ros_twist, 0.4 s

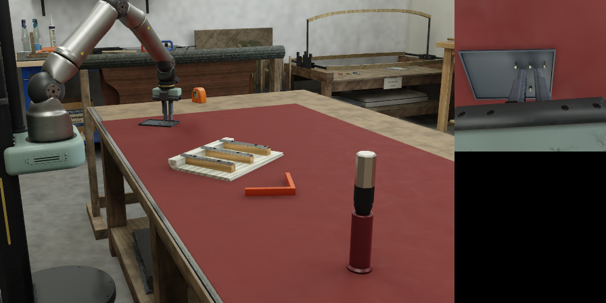R 517 276 28, 0 0 -100, 81 -59 0, 12. Base. Camera -31 -1828 496, 34 90 -28, 93 -36 -2

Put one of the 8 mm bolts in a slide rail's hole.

twist: {linear: {x: 0.002, y: 0.003, z: -0.025}, angular: {x: 0.00, y: 0.00, z: 0.00}}
gripper: {position: 0.012}
cmd_vel: {linear: {x: 0.000, y: 0.000}, angular: {z: 0.000}}
